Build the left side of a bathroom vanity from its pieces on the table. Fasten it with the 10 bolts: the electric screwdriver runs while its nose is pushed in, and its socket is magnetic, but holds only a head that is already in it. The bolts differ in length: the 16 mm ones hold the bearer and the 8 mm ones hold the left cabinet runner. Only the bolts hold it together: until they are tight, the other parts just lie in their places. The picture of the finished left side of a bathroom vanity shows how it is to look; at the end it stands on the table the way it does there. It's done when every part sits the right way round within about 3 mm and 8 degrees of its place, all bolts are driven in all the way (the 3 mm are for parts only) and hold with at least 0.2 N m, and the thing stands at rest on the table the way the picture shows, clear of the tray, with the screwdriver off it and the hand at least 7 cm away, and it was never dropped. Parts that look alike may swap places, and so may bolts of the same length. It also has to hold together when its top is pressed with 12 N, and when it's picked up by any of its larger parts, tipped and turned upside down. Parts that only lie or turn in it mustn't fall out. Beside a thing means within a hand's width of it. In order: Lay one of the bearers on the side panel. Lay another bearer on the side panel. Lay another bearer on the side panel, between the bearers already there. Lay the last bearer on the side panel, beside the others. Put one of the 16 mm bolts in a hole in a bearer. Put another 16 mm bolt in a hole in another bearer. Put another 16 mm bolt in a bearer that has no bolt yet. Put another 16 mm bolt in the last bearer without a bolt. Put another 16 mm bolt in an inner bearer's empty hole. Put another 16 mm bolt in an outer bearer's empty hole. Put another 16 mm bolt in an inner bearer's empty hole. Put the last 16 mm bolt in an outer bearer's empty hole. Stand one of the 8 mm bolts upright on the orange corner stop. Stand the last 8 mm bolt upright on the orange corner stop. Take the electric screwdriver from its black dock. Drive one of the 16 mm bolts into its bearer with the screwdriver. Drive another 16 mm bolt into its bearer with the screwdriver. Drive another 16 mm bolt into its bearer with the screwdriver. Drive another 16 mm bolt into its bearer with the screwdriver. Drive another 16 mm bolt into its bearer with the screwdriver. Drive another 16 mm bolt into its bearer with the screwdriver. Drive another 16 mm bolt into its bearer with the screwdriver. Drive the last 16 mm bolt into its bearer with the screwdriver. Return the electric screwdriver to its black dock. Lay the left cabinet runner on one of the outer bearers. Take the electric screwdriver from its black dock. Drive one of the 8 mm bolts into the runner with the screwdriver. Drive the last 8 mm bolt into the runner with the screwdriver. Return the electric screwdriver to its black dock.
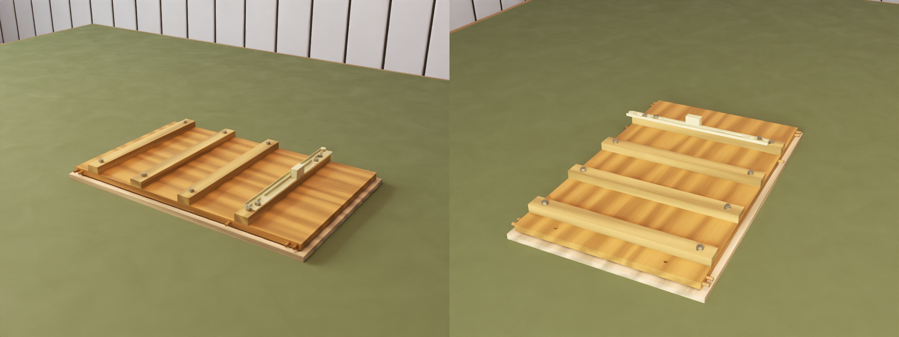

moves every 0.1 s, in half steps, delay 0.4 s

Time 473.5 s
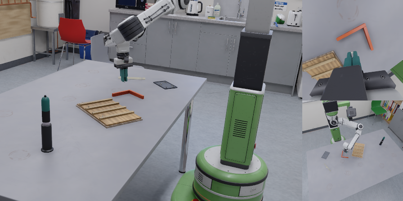C521 R464656720505600505590493542006e480567643

R466504403516510518500
R467508404516510518500
R468510403514510519500
R470512402514508519500
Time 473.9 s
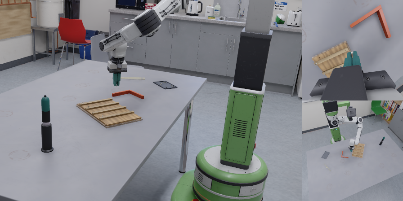C521 R455656700494598517594500535006e499558630

R472512400514508519500
R470508402516510521500
R467502404514510522500
R467502410513510521500e547560520
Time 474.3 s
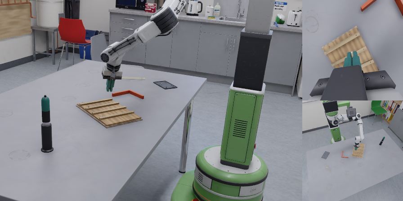C521 R448658679482594529595509529006e516557625

R470514423511508519500
R475528434509506516500
R482540455505504512500
R488544474502504506500e485542519
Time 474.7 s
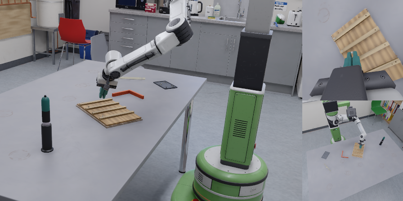C521 R441659658471587540595520525006e531569628

R494540490501502504500
R497532497
R499520498
R500512500
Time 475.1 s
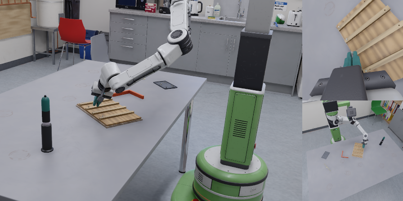C521 R437668647465582546594527522006e530581633

hold
hold
hold
hold
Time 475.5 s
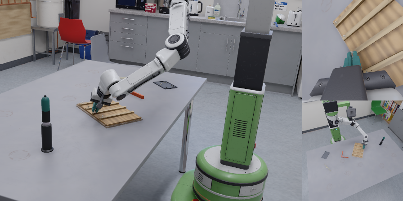C521 R437672647465582546593528522006e529585635

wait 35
R500502500
R501504502
R500504503
hold
hold
R502500499
